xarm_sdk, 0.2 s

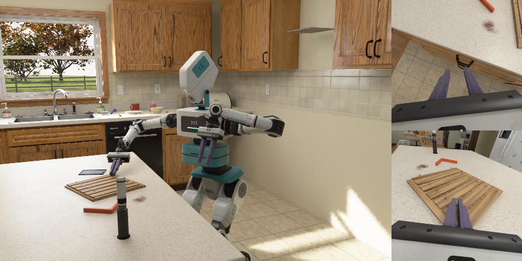R 527 -297 40, 76 49 -43, 54 -84 0, 6. L 418 268 171, 42 0 -91, 0 -100 0, 40. Base. Camera 1758 1256 594, -78 -60 -16, -61 79 -1
right.set_servo_cartesian([526.8, -297.3, 39.8, -179.6, -64.8, 32.6])
right.set_gripper_position(40)
left.set_servo_cartesian([418.4, 268.1, 171.2, 180.0, -25.1, -0.2])
left.set_gripper_position(263)
base.move(0.0, 0.0, 0.0)

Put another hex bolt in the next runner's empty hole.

right.set_servo_cartesian([526.0, -296.6, 37.7, -180.0, -70.3, 32.9])
right.set_gripper_position(0)
left.set_servo_cartesian([418.9, 268.0, 170.9, 180.0, -25.1, -0.2])
base.move(0.1, 0.1, 0.0)
